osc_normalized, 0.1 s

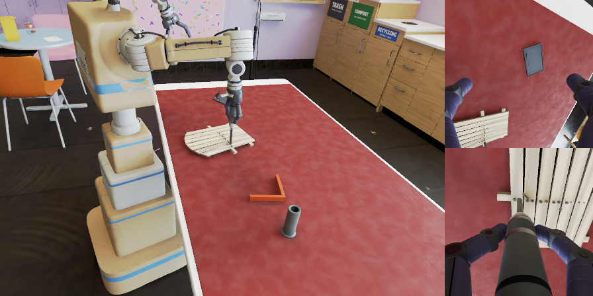R 401 -253 153, 4 1 -100, 0 100 1, 26, tips 0 -19 145, 0 23 146. L 400 292 346, 43 0 -90, 90 13 42, 109, tips 0 63 146, 0 -62 147. Base. Camera -248 -1185 758, 45 70 -56, 86 -51 6

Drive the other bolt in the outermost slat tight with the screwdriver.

[-0.002, 0.001, -0.006, 0.000, 0.000, 0.000, 0.83, 0.000, 0.000, 0.000, 0.000, 0.000, 0.000, 0.000, 0.000, 0.000, 0.000, 0.000, 0.000, -0.73, 0.000, 0.000, 0.000, 0.000, 0.000, 0.000, 0.000, 0.000, 0.000]
